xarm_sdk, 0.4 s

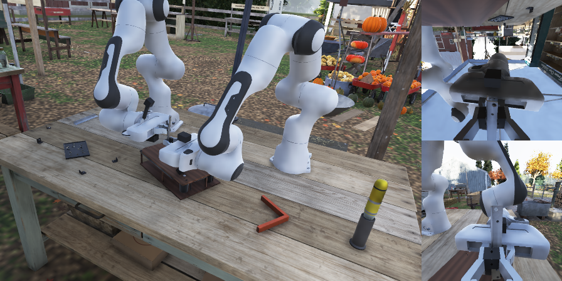R 475 -33 222, -5 100 6, 100 5 0, 0. L 482 -14 185, -9 -99 7, 100 -9 1, 13. Camera 1263 511 648, -82 -38 -43, -45 89 8
right.set_servo_cartesian([475.4, -32.6, 222.3, -2.9, -86.5, -84.2])
right.set_gripper_position(2)
left.set_servo_cartesian([481.9, -14.4, 185.4, 10.7, 86.1, -84.7])
left.set_gripper_position(136)

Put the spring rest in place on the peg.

right.set_servo_cartesian([475.5, -32.6, 222.4, -0.3, -86.4, -87.1])
right.set_gripper_position(0)
left.set_gripper_position(253)
